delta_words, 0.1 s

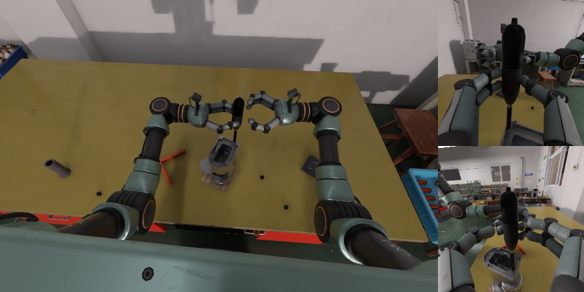R 86 441 402, -100 0 -1, -1 0 100, 48, tips 0 -33 130, 12 32 130, -12 32 130. L 51 467 401, 99 -2 -14, -14 0 -99, 26, tips 0 22 145, 12 -21 146, -12 -21 146. Base. Camera 799, 0 84 54, 100 0 0

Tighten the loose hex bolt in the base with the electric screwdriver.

R right 0 close 1t500500500i500501500m500501500 L down 7 tipaway 0 close 15t500476490i500518494m500519493 B500500500
